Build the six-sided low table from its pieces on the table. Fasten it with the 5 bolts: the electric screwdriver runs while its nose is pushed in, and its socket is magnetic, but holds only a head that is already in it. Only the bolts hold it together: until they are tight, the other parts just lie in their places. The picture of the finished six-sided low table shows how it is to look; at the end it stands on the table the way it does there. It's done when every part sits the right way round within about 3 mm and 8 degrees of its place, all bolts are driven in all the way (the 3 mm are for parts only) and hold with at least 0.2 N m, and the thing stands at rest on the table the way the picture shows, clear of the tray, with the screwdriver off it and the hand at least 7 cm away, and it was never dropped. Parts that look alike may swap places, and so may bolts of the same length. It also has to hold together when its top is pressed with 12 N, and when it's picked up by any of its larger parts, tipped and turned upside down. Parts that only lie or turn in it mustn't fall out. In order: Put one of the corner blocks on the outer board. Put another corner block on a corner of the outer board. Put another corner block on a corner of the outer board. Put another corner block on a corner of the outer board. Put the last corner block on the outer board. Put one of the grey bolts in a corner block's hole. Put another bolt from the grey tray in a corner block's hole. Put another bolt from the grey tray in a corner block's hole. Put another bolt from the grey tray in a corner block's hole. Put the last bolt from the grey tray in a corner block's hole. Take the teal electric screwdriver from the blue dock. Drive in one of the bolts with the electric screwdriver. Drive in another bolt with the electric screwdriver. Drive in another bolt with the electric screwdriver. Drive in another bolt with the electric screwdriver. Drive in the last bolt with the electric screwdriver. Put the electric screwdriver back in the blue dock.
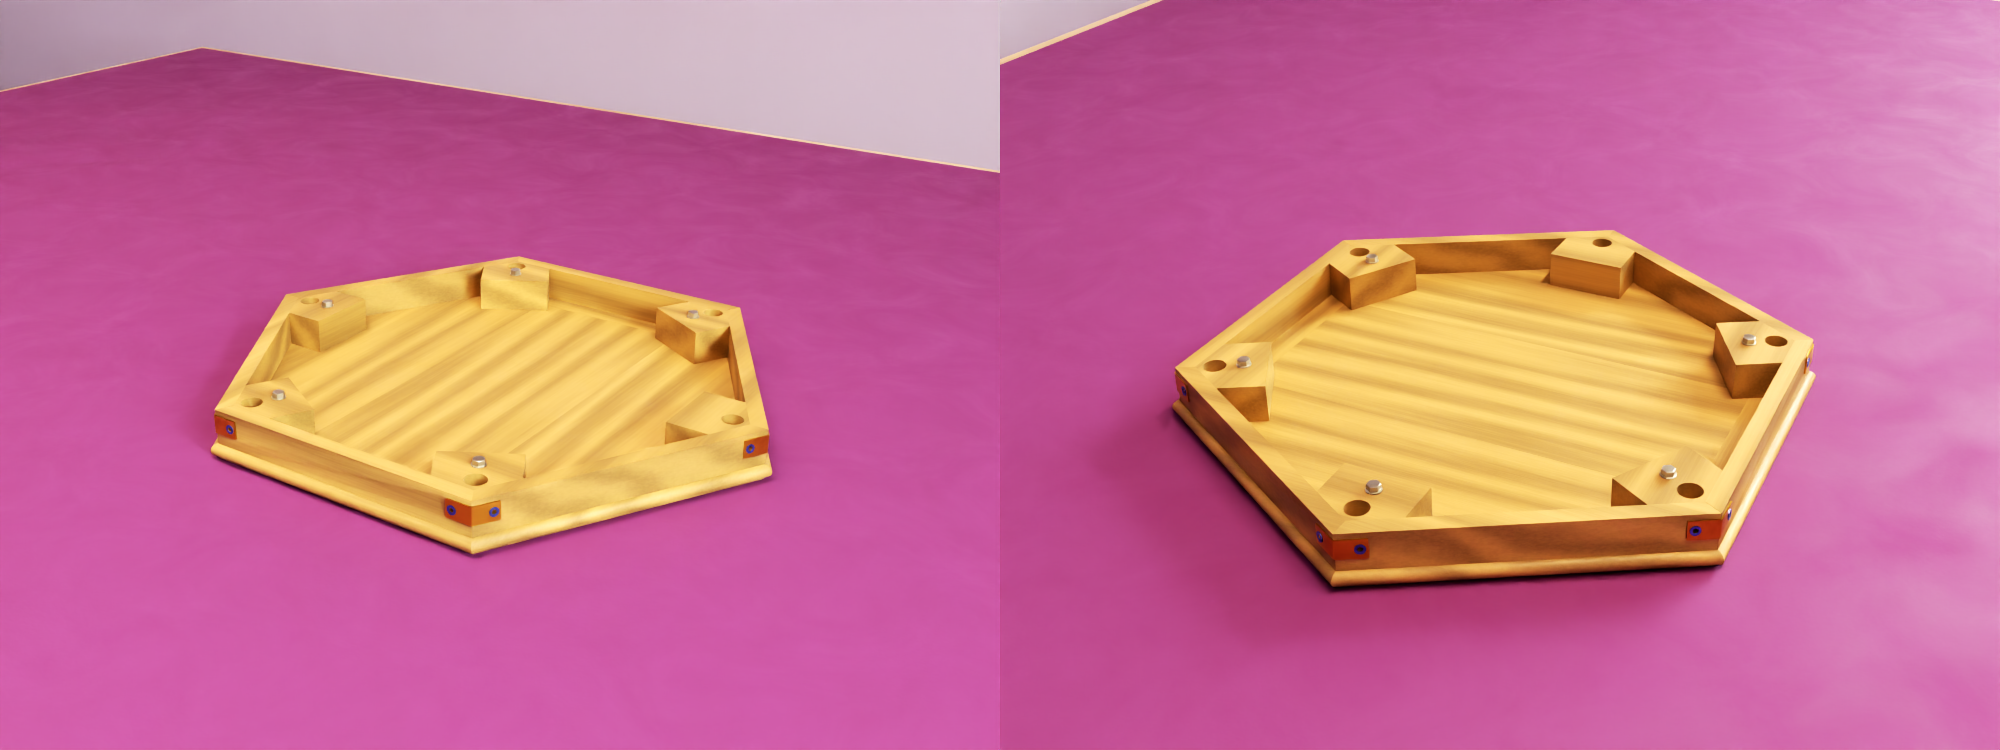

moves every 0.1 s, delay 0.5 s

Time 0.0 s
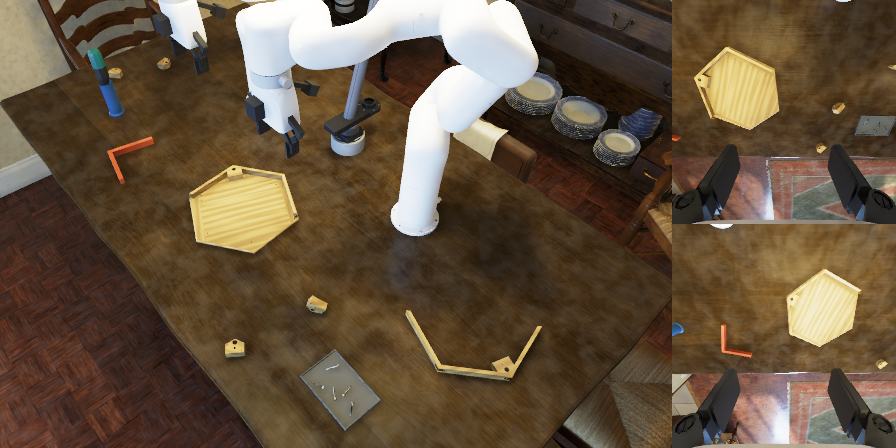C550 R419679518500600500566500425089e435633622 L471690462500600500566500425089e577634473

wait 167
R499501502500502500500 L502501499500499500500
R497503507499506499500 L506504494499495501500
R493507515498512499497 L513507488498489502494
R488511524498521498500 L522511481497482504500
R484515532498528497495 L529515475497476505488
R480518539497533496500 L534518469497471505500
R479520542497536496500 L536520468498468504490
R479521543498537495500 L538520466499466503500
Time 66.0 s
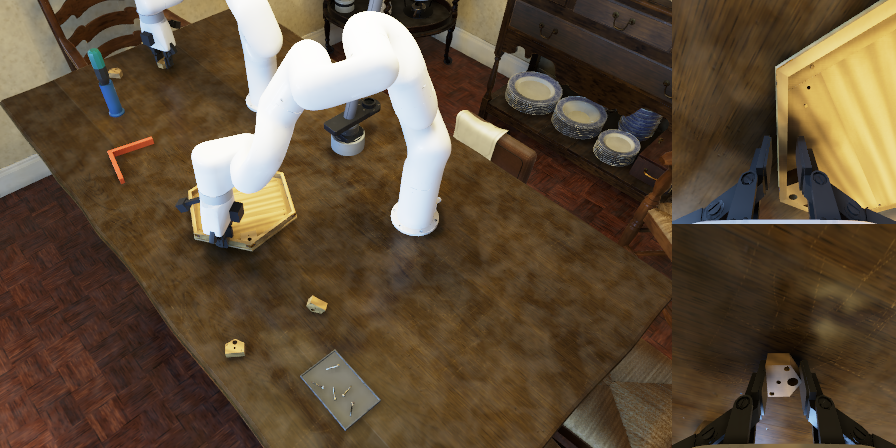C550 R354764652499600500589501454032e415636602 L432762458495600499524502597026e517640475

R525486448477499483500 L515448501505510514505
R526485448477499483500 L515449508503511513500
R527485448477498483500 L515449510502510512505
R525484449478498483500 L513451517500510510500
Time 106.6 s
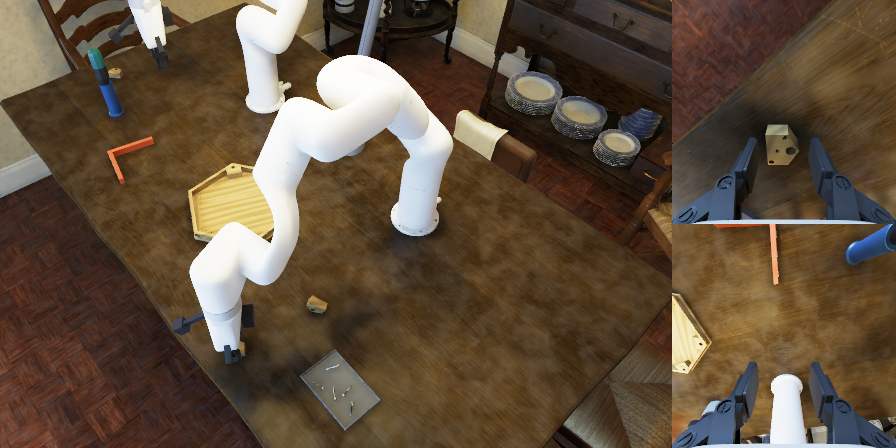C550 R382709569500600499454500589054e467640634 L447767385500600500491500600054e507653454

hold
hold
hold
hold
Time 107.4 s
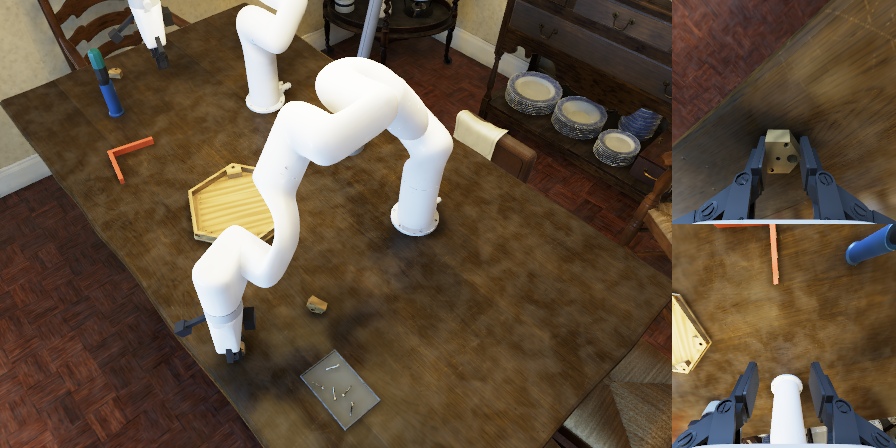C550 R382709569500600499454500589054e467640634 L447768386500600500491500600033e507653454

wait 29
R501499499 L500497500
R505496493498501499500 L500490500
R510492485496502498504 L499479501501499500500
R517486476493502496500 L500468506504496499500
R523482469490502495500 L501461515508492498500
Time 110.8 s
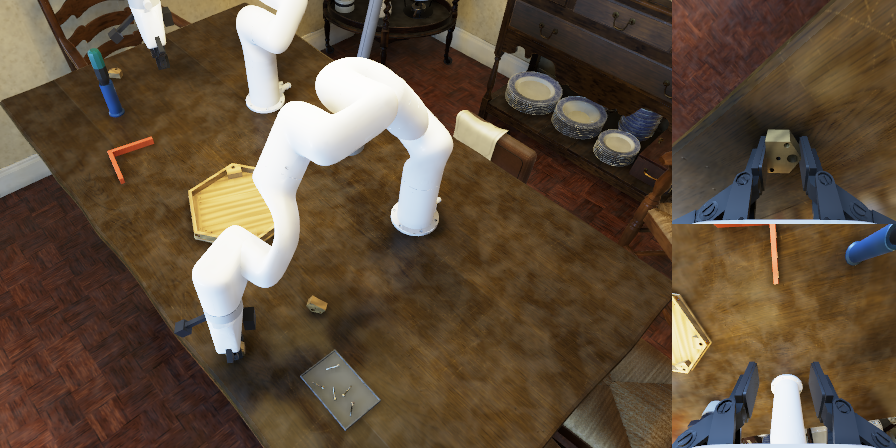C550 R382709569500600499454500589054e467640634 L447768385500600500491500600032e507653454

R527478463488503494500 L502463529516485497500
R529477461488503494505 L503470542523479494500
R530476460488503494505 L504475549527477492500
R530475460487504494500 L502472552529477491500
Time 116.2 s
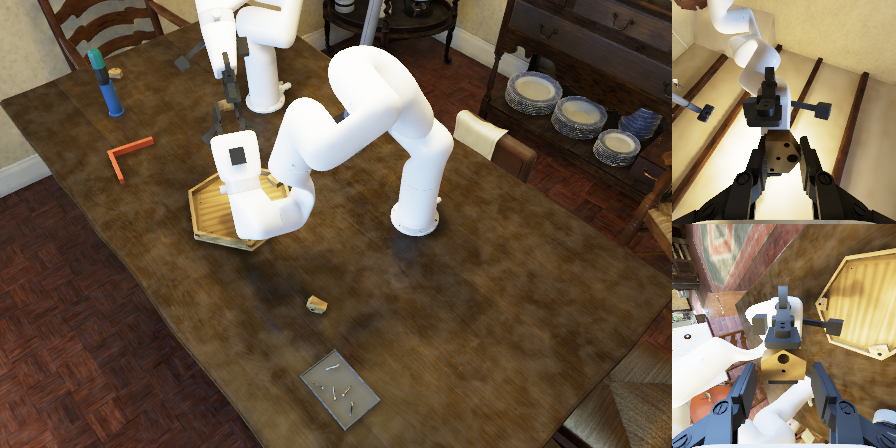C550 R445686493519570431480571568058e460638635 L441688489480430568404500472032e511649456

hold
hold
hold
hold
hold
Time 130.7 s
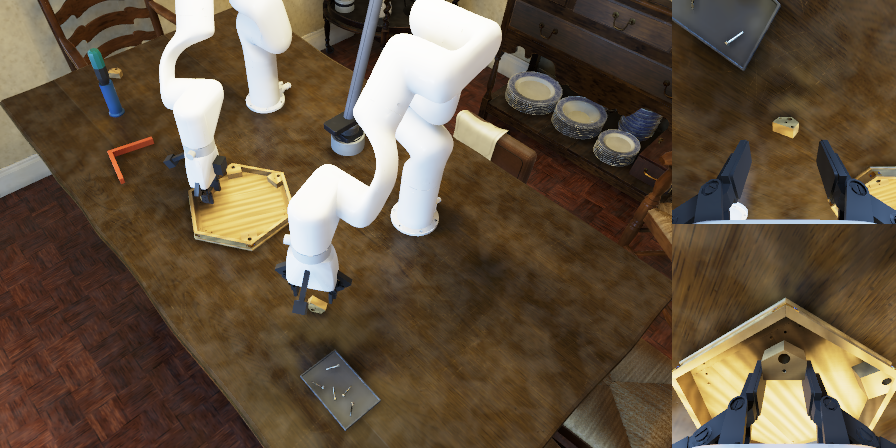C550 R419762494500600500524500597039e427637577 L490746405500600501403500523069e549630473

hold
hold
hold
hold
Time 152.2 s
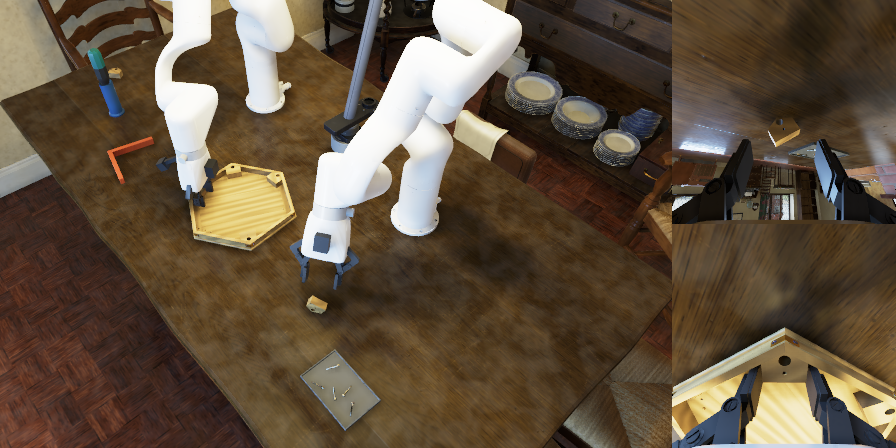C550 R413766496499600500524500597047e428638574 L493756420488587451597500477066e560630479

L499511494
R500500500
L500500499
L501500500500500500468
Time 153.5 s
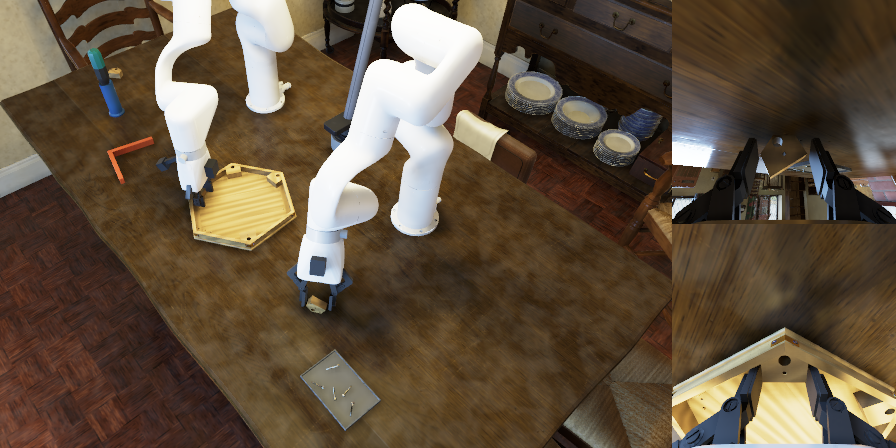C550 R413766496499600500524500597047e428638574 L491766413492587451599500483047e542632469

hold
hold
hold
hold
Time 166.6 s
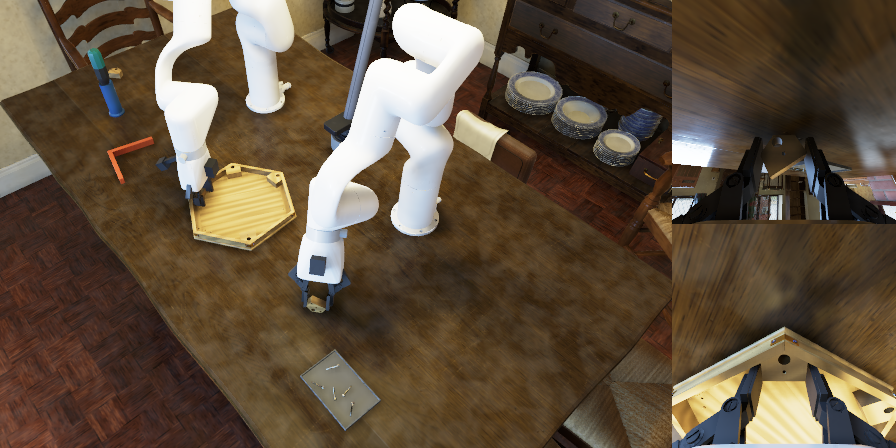C550 R413764496499600500524500597047e428638575 L491764413492587451599500483044e544631470

R470498550501514499500 L472492500498468514500
R473497548500513499500 L469493501497467515500
R474498550500513499500 L468494505496467515500
R474498551500514499500 L467493508495467517500
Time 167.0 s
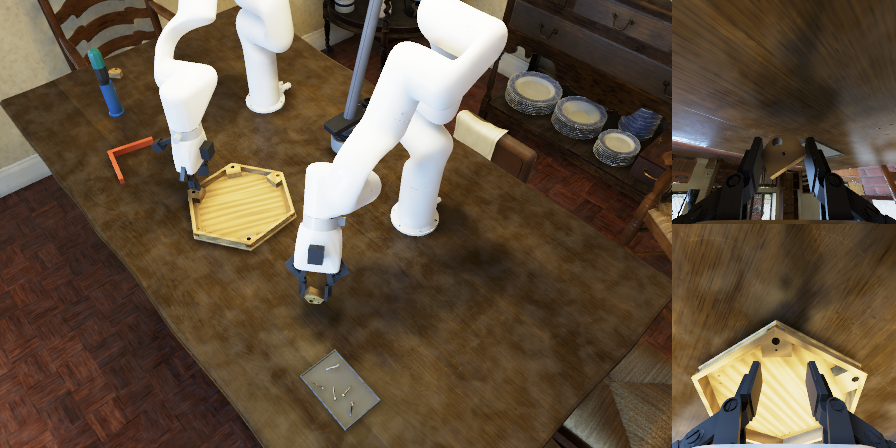C550 R410752502499600500530501595052e436633586 L489754412494586450600505495044e554630476

R476498550500513500504 L469493512494469517500
R476498551500514500500 L468493516493469518500
R478498550500513500500 L468492520492469519500
R478498549501513500500 L470493522492470520500
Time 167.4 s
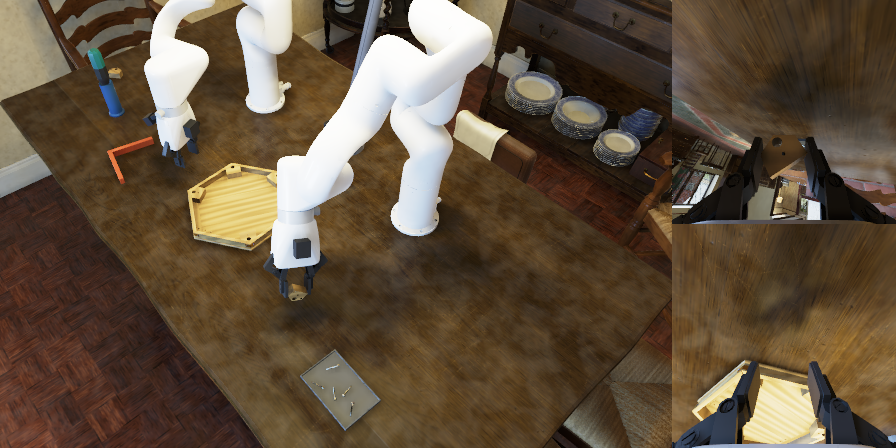C550 R399751521500600500546500589051e441631595 L478751412500584446591523535044e548630475

R478498550500513500500 L471493526492471521500
R477498553500513501500 L471494530491471522500
R478498553500513501500 L472494534490472523500
R478497552500514501505 L475496535490473524500
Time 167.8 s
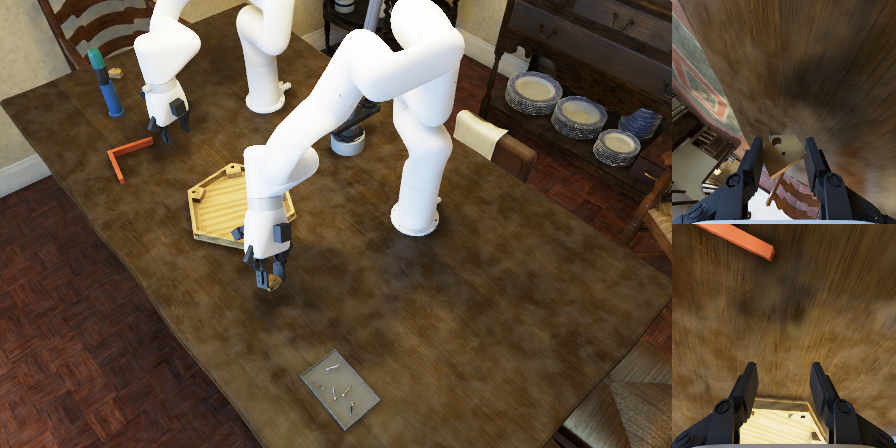C550 R388750545501600499565500576055e450630606 L463748419506579439550551570044e537632475

R478497550500513500500 L477497538490475525500
R476498550500513500504 L480499541490476526500
R473497550500514501500 L481501546490476527500
R472497549500514501500 L484503546490476528500e479512521
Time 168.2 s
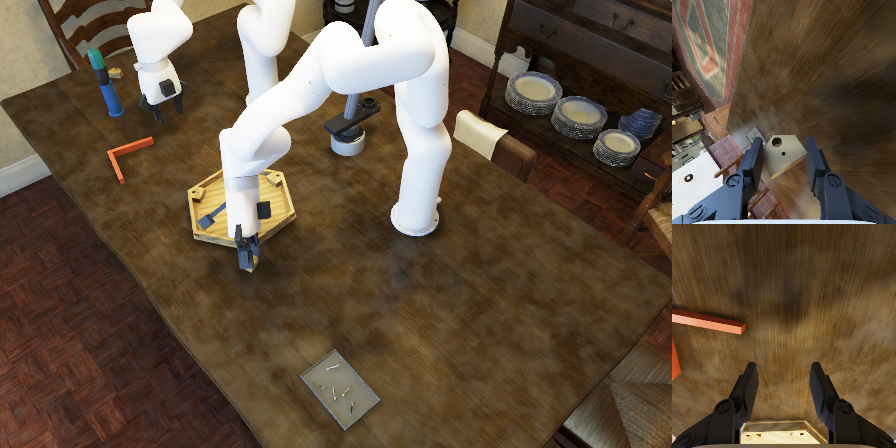C550 R378749566500600498578501562055e455631610 L451745431509573432500568573044e528634477

R470497548500514501500 L488505548490478529500
R469498546500514500500 L491506549490480529500
R464497544500514500500 L494508551491480530500
R462497540500513500500 L497509552491481530500
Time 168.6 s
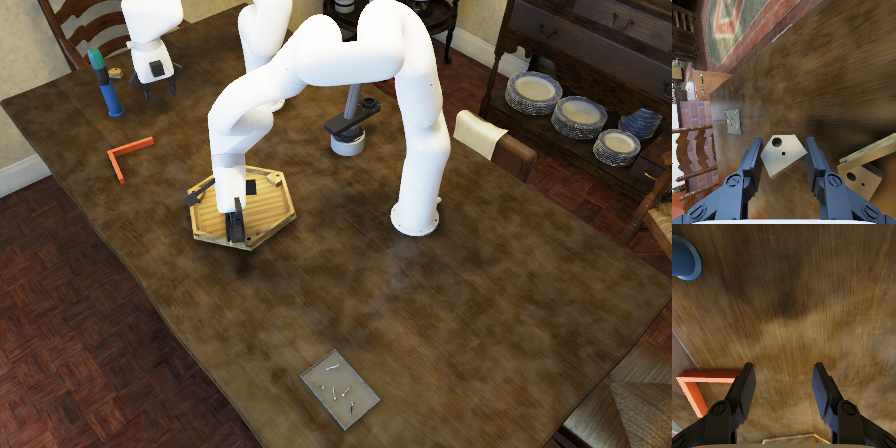C550 R368748587499600497589502546059e455631610 L442745448508566425450567554044e520638482

R461498538501513500505 L500511551491482531500
R459498537501513499500 L503516548492485529500
R457498535501513499500 L503525537494489522500
R455497534501513500500 L502531523496493514500
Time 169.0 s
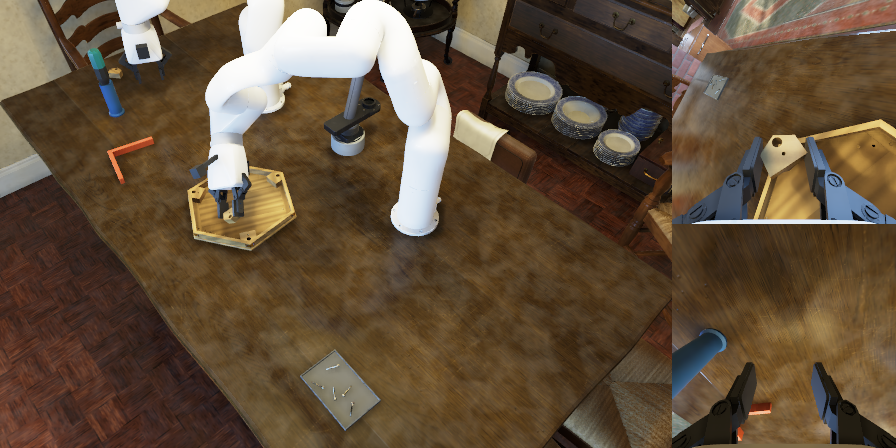C550 R354747607498600496596503526059e445630608 L437747468506559419413543524044e512644492

R452496532501513500500 L501529510498496507500
R453497531501513499497 L500521503
R456502526501512499500
R465508520501509500500 L500503500
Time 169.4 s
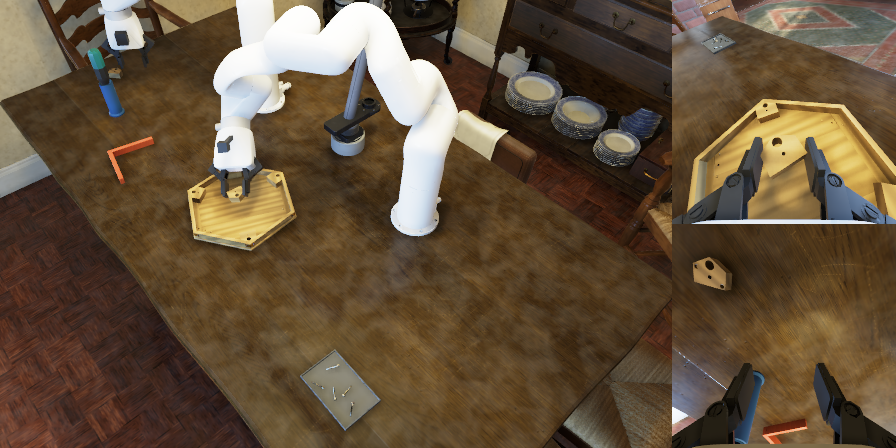C550 R337746622499600497600501508064e427632606 L438754488502551414400506501044e506651503

R479514513501505500500
R492516505
R498511500
R500504499500500501500
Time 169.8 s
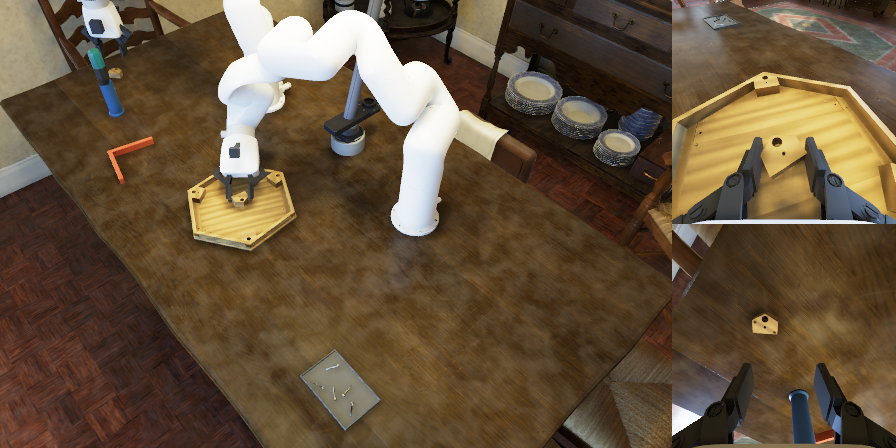C550 R318745635500600498599500489064e409639605 L438763491502549413400500497044e502657507

hold
hold
hold
hold
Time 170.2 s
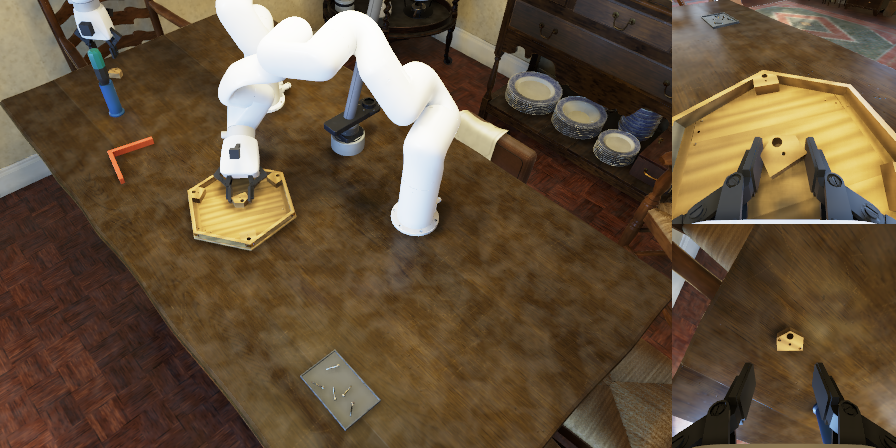C550 R312750638501600499599499485061e402643605 L438763491502549413400500498044e502657507

hold
hold
hold
hold
hold
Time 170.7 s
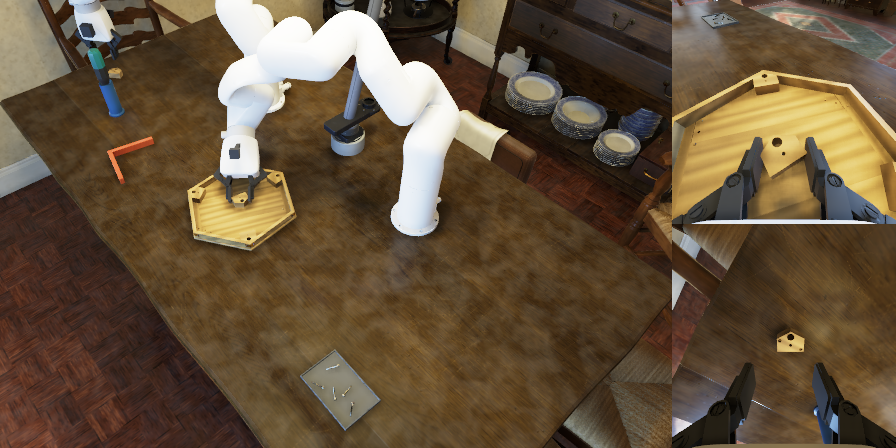C550 R312751638500600499599500484061e402643605 L438763491502550413400500498044e502657507

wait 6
L500501500
L500502500
L500504500
L500504500
L500504500
L500500500
hold
hold
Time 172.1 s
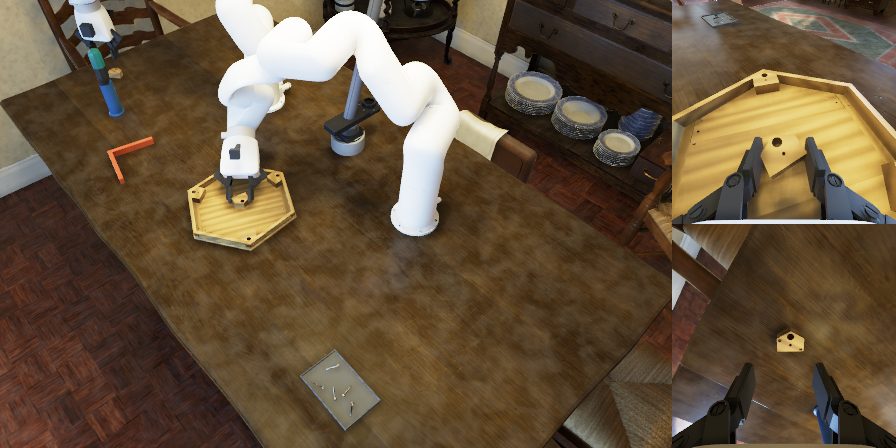C550 R312751638500600499599500485061e402643605 L438764491502549413400500498044e502657507

hold
hold
hold
hold
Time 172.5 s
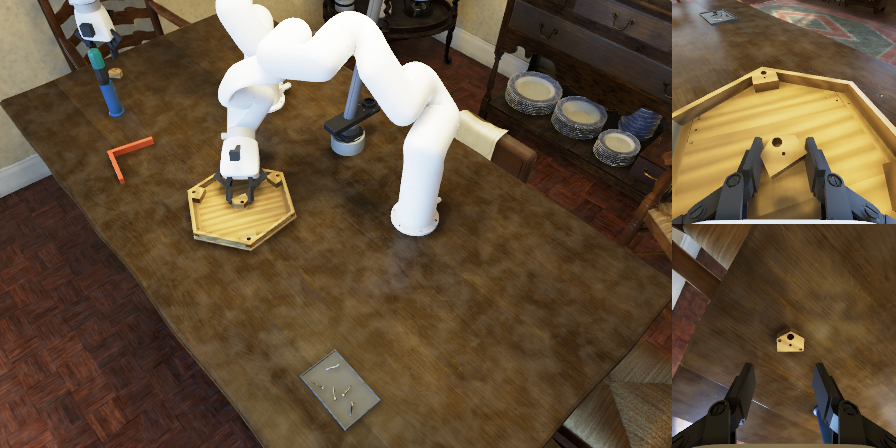C550 R312751638500600499599500485061e402643605 L438764491502550413400500498044e502658507

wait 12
L500500500500500500517
L500500499
hold
hold
hold
hold
L500499501
L500492502
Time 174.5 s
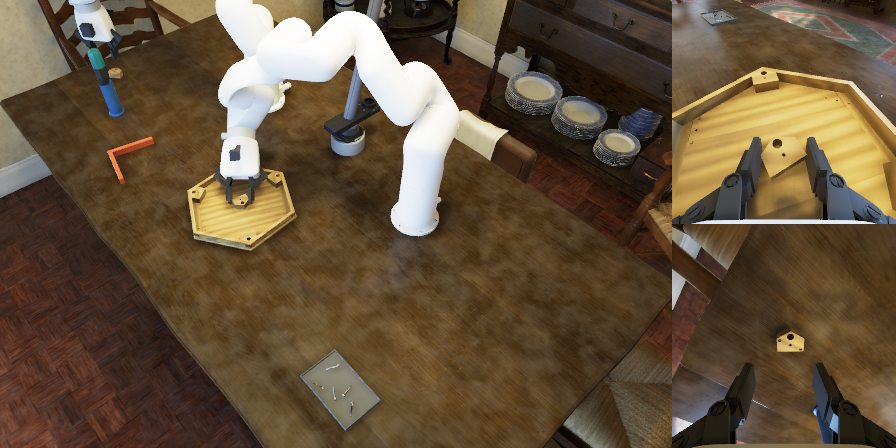C550 R312751638500600499599500485061e402643605 L438764491502550413400500498055e502658507

L500484504501499500500
L499480505510495501500
L500483504520490501500
L499487500528485503500
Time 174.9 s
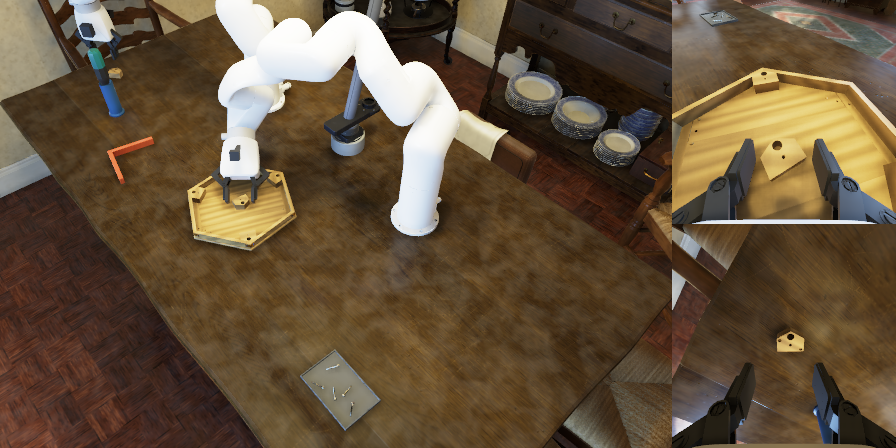C550 R312751638500600499599500485061e402643605 L438764490502550413400500498061e502658507

L501495501532484505500
L499496500534482508500
L498496500533482509503
L499497502532483511500
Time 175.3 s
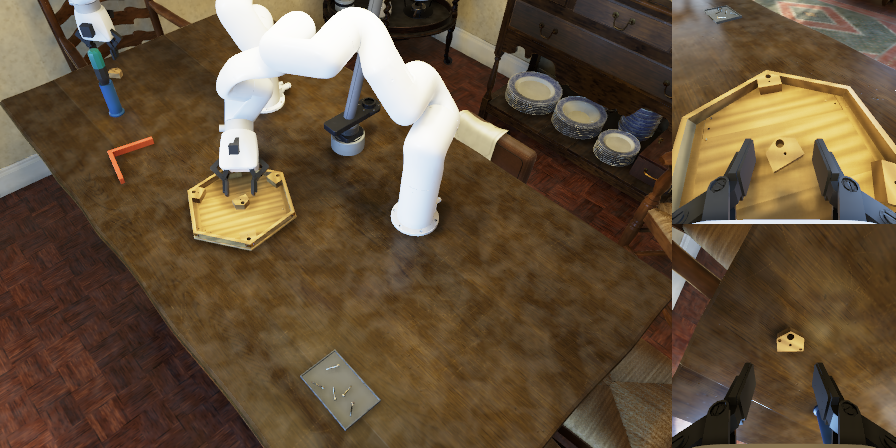C550 R312751638500600499599500485061e402643605 L438757492507561421400499491061e506651502

L498496501531484513500
L497496498527486512497
L498497499520489510500
L499499500512493506500
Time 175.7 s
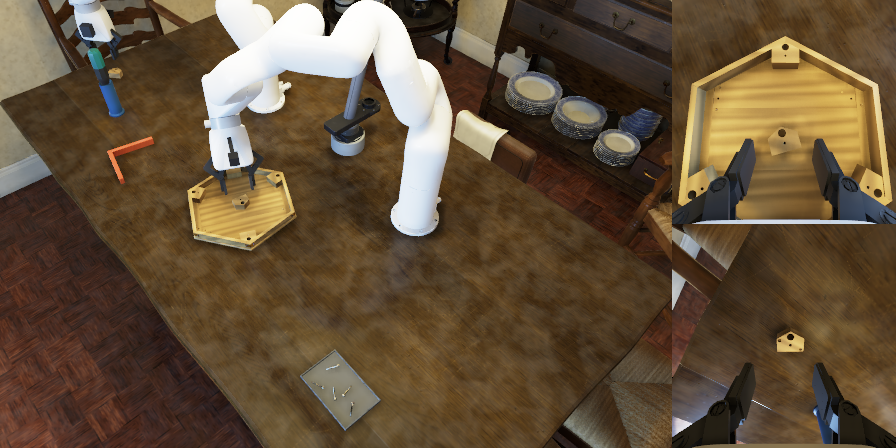C550 R312751638500600499599500484061e402643605 L438755493514590459406499467061e514642489

L499499499505497503500
hold
hold
hold
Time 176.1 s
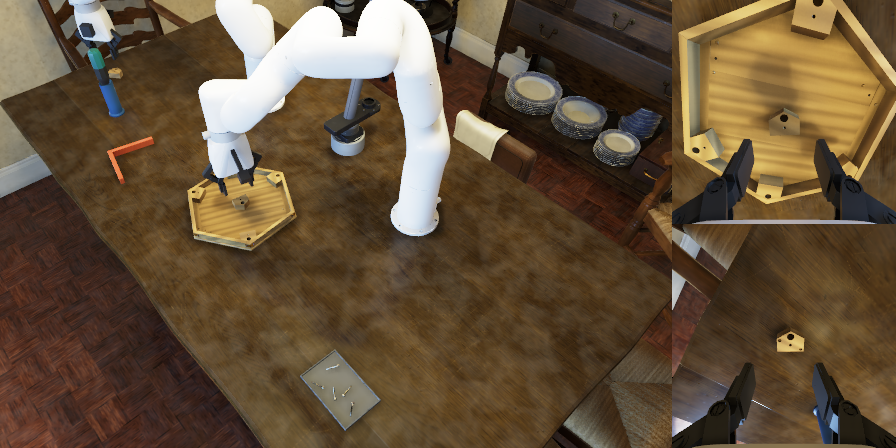C550 R312751638500600499599500485061e402643605 L437754493502600495414500449060e524636482

hold
hold
hold
hold
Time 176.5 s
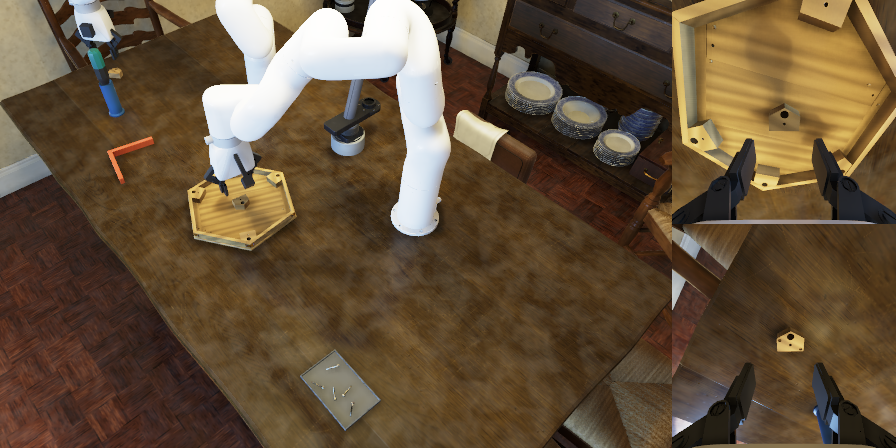C550 R312751638500600499599500485061e402643605 L437754493500600500415500447060e525636481

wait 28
L500504501
L499510502500502500500
L499518503
L498522502
L499522501
L500517500
L500511501
hold
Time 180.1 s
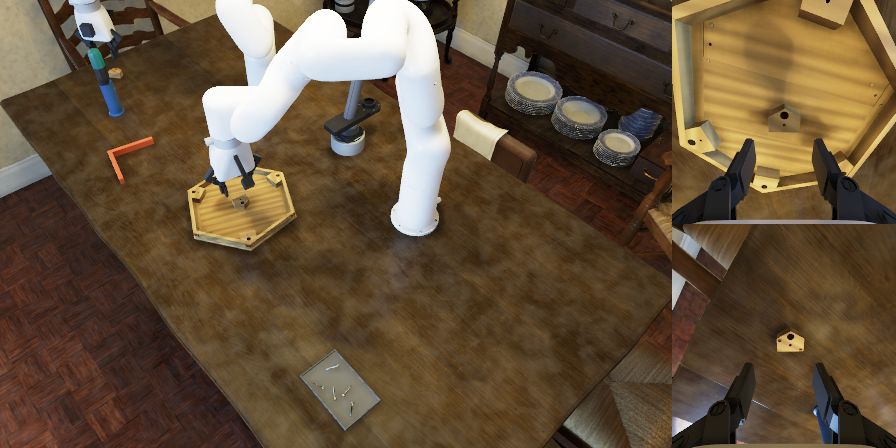C550 R312751638500600499599500485061e402643605 L437757493500600500414500448060e522637481

hold
L500500500500500500468
hold
hold
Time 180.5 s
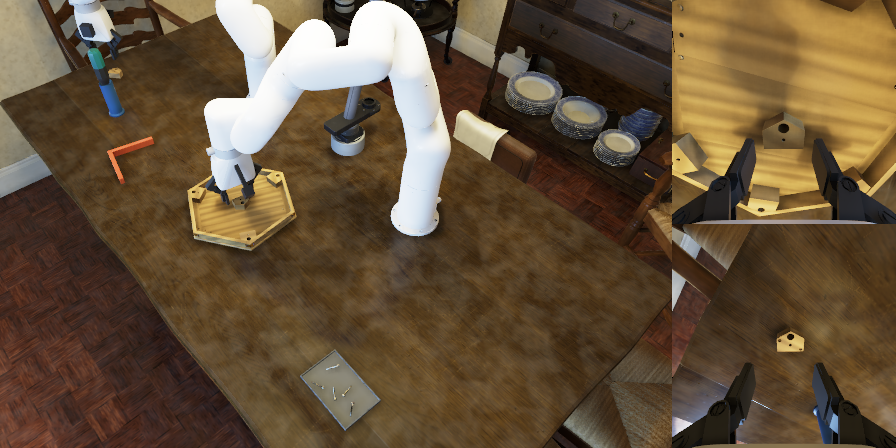C550 R312751638500600499599500485061e402643605 L437765494500600500414500448060e518639481

hold
hold
hold
hold
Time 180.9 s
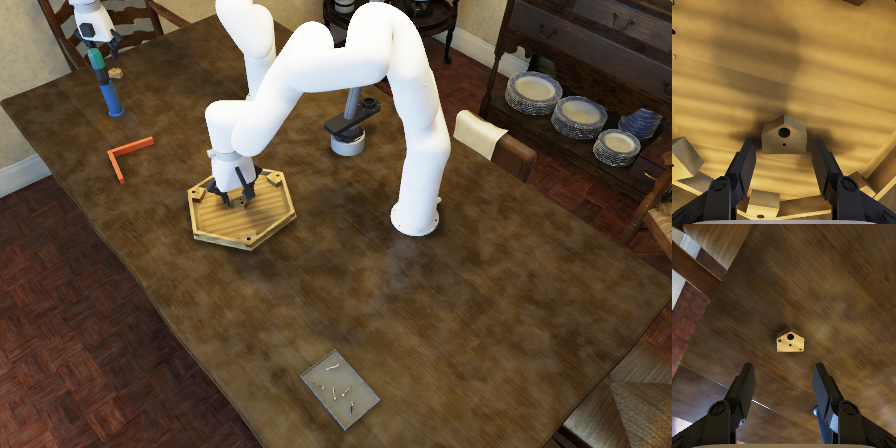C550 R312751638500600499599500484061e402643605 L436765494500600500414500448058e517639481

hold
hold
hold
hold
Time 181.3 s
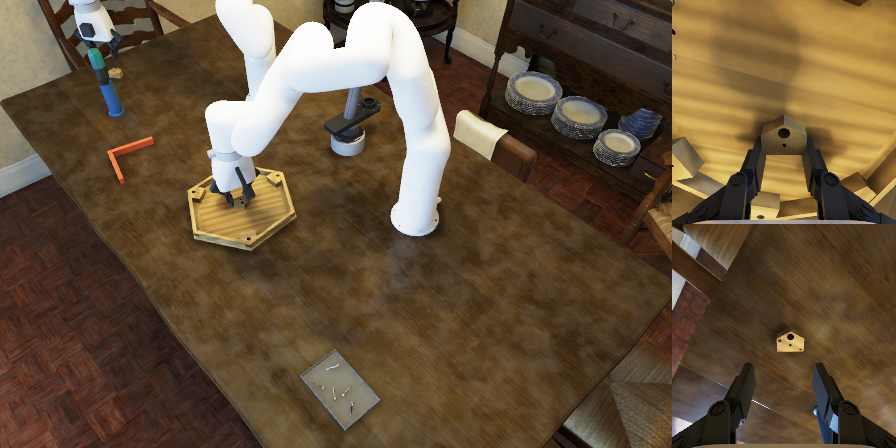C550 R312751638500600499599500484061e402643605 L436765494500600500414500448040e517639481

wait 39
L500498500500501500500
L499492499500503500500
L497486496500508500500
L492486489500520500500
L489490484500531499500
L488493481500537499500
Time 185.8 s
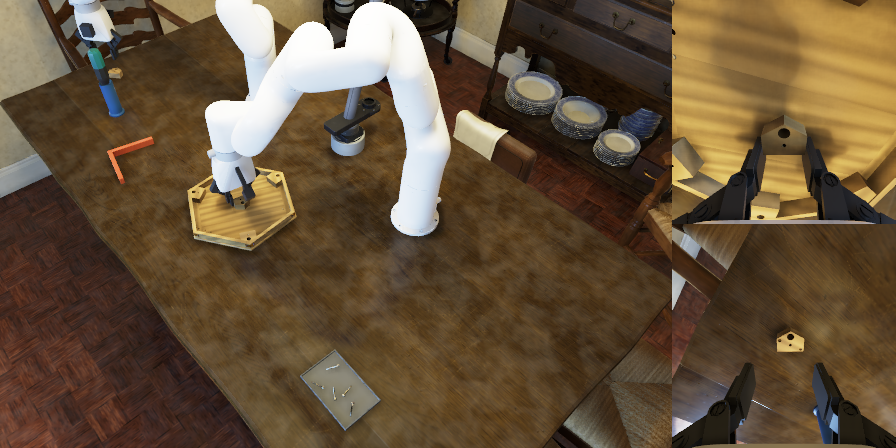C550 R312751638500600499599500485061e402643605 L436765494500600500414500448040e517639481

L488495481500538500500
L487497480500539500500
L487500481501538500500
L488504482501537500500
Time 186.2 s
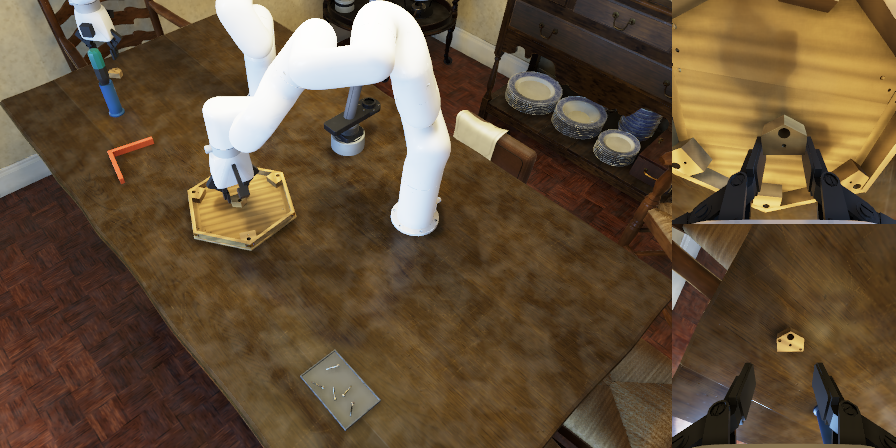C550 R312751638500600499599500484061e402643605 L434760491500600500405500468040e519639479

L489506481500536500500
L491506485500530500500
L493504490500520501500
L496502495500511501500
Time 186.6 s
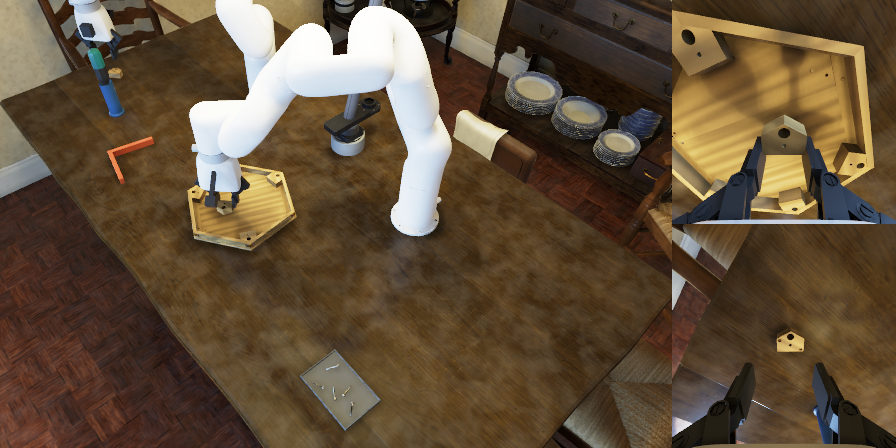C550 R312751638500600499599500485061e402643605 L429759483500600500403500523040e516640475

hold
hold
hold
hold
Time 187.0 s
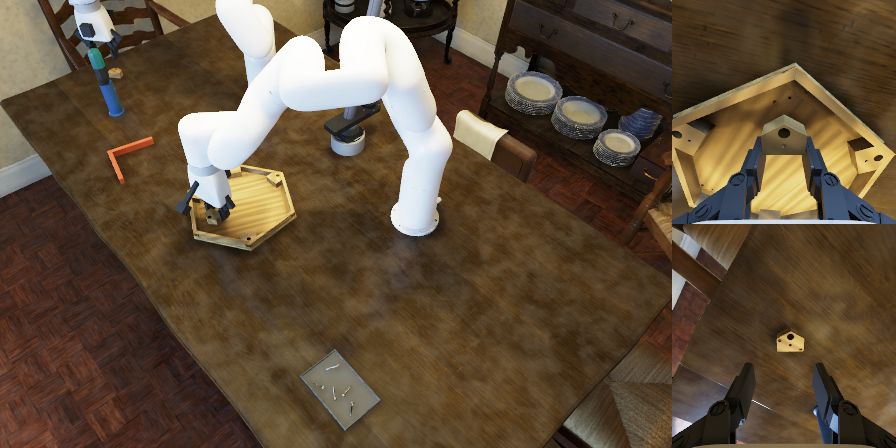C550 R312751638500600499599500485061e402643605 L425761476500600500424500565040e513643471

hold
hold
hold
hold
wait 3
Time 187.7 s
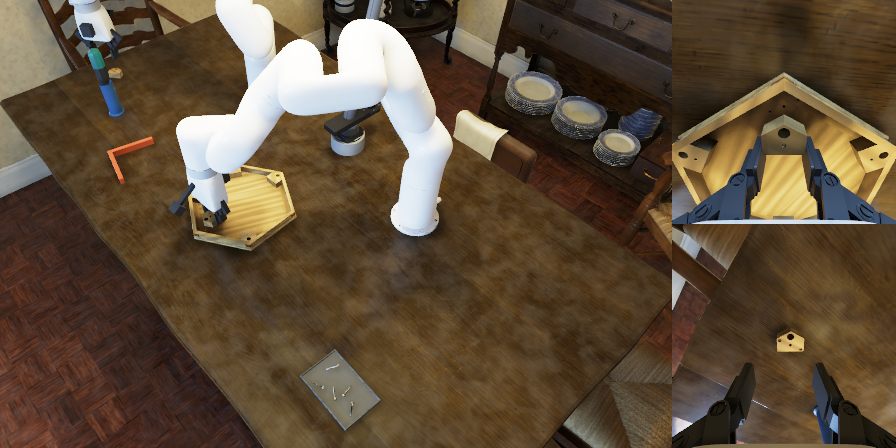C550 R312751638500600499599500484061e402643605 L424761475500600500428500569040e513643470

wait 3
L499501499
L496504496
L493507492500500499500
L492506491
L493504493
L494503495
L496503496
L497501497
L497500498
